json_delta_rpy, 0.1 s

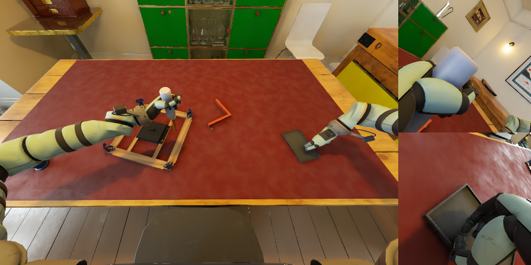R 430 -490 4, 3 -6 -100, -36 93 -7, 2, tips 15 29 91, 15 50 92, 5 37 62. L 462 46 243, -24 -97 6, -97 23 -5, 0, tips 30 -55 85, 16 -29 61, 5 -28 60. Base. Head 0 46. Camera 171 -1 537, 54 0 -84, 0 -100 0

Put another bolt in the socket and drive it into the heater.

{"right": {"position": {"x": -0.1, "y": 0.3, "z": -1.3}}}
